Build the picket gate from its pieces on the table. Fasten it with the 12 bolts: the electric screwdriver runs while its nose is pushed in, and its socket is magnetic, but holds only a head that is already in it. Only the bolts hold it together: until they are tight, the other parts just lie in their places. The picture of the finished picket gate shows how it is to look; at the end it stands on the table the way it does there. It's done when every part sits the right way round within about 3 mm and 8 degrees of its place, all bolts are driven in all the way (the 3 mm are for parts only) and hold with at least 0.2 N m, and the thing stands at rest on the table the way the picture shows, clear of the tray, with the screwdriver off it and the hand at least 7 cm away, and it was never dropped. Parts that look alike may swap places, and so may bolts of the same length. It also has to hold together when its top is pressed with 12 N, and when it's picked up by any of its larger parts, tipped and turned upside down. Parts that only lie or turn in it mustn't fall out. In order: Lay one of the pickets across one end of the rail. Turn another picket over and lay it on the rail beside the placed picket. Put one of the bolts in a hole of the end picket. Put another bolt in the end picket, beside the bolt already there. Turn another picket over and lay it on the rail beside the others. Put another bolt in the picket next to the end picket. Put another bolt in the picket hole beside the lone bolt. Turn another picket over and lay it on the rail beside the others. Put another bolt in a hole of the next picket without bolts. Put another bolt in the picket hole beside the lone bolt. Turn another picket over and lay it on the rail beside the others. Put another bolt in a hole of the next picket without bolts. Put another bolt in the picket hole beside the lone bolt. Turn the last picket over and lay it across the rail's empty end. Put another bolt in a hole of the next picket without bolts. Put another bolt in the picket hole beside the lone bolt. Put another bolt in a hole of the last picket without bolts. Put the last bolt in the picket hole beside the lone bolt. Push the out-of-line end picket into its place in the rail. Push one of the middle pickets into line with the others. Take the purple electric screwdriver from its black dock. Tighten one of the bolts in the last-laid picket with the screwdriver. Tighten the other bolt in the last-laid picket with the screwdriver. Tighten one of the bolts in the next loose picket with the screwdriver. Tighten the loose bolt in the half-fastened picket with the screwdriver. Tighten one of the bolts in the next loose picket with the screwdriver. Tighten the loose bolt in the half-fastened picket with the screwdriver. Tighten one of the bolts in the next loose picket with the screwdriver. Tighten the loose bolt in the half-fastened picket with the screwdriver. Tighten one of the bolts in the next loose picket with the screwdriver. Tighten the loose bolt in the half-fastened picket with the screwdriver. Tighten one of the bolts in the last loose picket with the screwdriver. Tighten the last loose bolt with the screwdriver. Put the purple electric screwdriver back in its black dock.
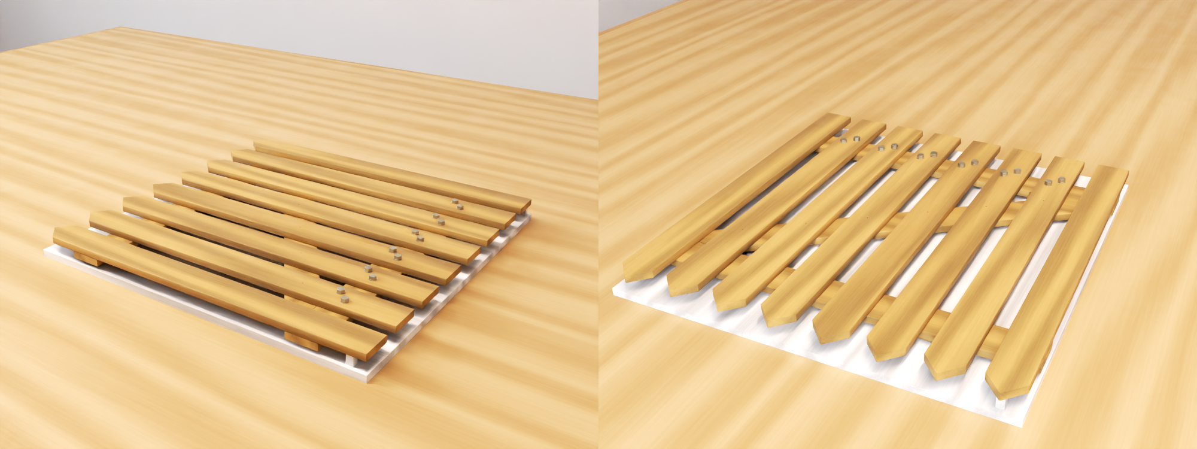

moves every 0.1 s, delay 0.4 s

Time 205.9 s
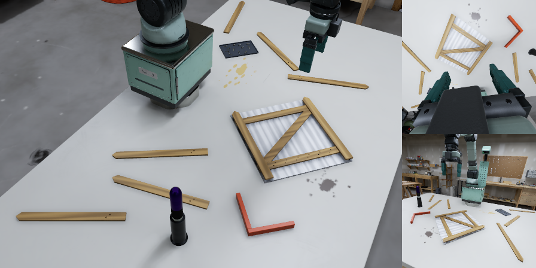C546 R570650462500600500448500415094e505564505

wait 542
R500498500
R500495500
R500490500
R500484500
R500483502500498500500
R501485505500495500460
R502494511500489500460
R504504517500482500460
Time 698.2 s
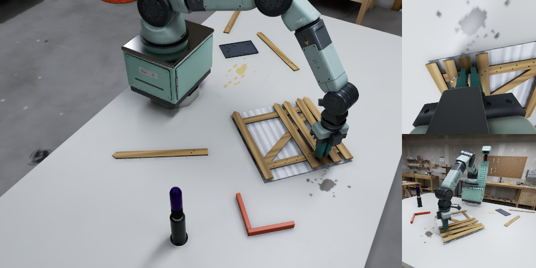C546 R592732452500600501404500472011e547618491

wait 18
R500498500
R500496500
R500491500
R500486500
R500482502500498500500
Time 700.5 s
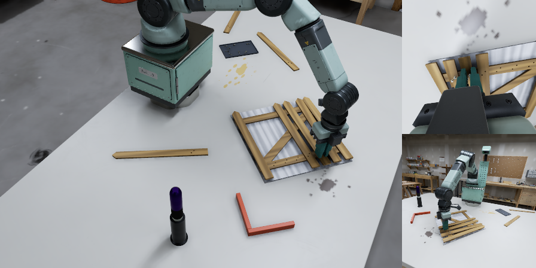C546 R592732452500600501404500472011e547618491

R500481506500495500533
R500484514499490500500
R500488522498484499500
R500494529498478499500
R500498534498473498500
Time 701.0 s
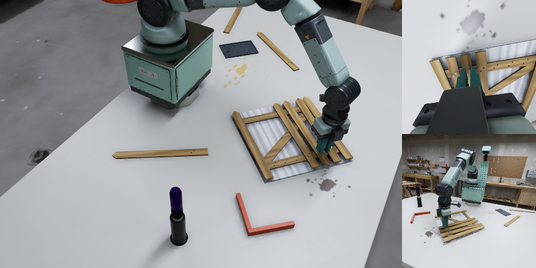C546 R592727453500600501404500471011e546614492

R500500537498471498500
R500500538498470498500
R500501539498470498500
R500502539498470497500
R500502539499470497500
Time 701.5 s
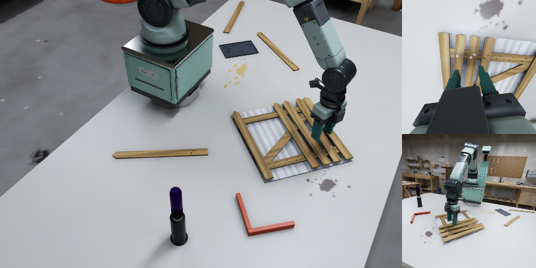C546 R592722465502600498419501442044e545604499

R500502539499470497500
R500501540500470497500
R500501540500470497500
R500502539500470496500
R501503540501470496500
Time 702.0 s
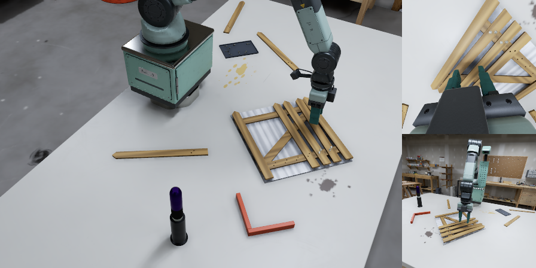C546 R592722485508600497461501408044e543598505

R501502538501471497500
R501501538501470497500
R500501538502470497500
R501502539502470497500
R501502539502470497500
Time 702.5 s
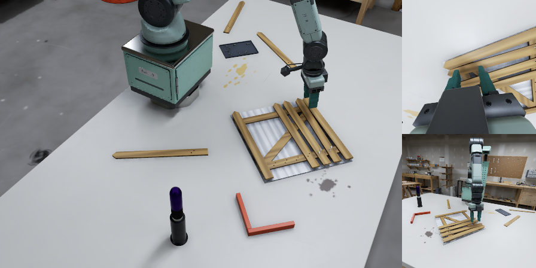C546 R593723506515599503516501401044e542595507

R500501539503470497500
R499501539503471498500
R500500538503471498500
R500500539503470498500
R501501538504470498500
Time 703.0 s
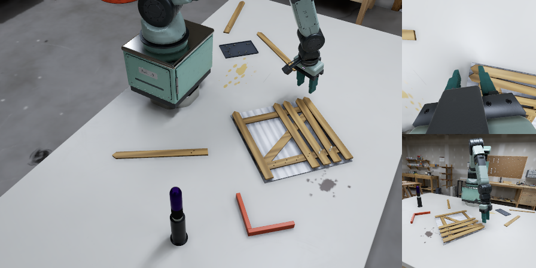C546 R593724527516598514566500425044e543597507

R501502540504470499500
R500502538503470499500
R500501539503469499500
R500502539504470500500
R500505535503474500500
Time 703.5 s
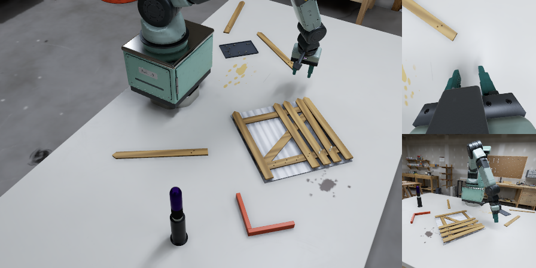C546 R593724548508596527595500470044e546603505

R500508530503478500500
R500511522502483500500
R500513514501489500500
R500512506500495500500
R500509501
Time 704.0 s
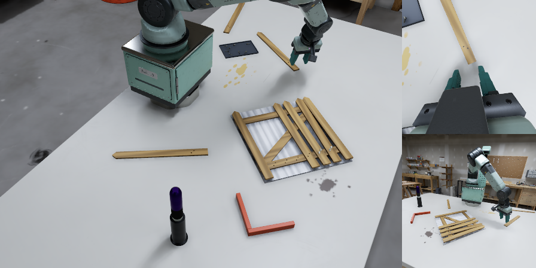C546 R593726567493594532597500523044e552616507

R500506499
hold
hold
hold
hold
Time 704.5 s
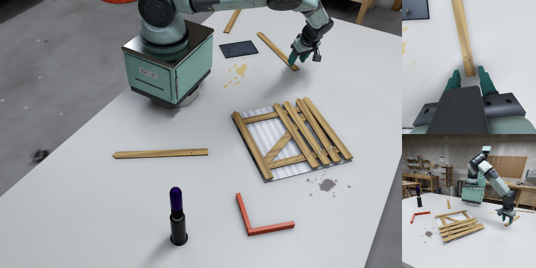C546 R593731574486594532591499541044e556625511

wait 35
R500501500
R500503501
R500506501
R500509500500499500500
R500511500
R500510500
R500506501
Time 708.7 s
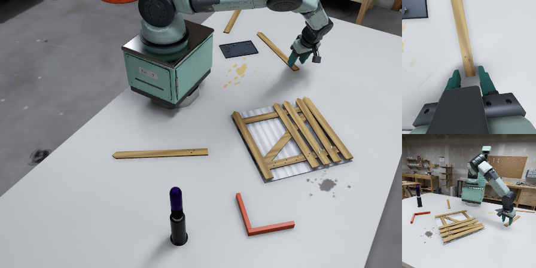C546 R593733574487594532592499540044e556626511

hold
hold
hold
hold
hold
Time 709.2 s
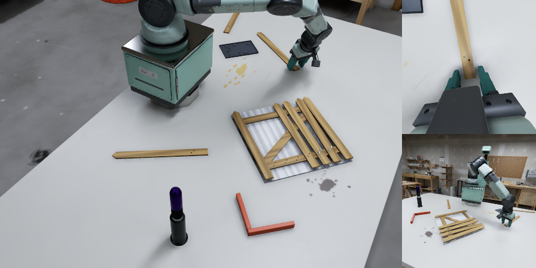C546 R593737574486594532591499541044e557629512

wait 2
R500501500
R500502500
hold
R500502500
hold
R500501500500500501497
hold
R500500500
